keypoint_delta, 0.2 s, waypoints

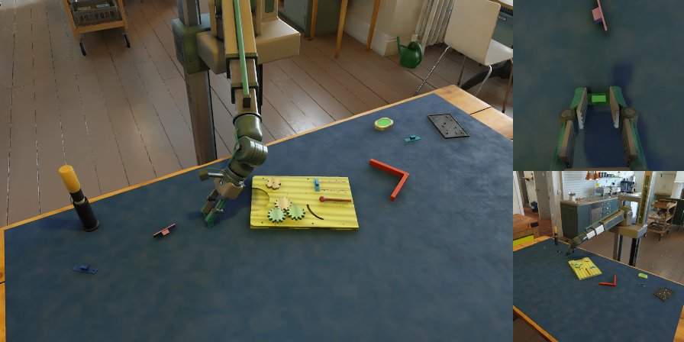R -143 844 743, -55 80 -26, -44 -1 90, 29. Base. Camera 872, 0 67 74, 100 0 0

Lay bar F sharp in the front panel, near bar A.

R499503500493500513506500486 B500500500
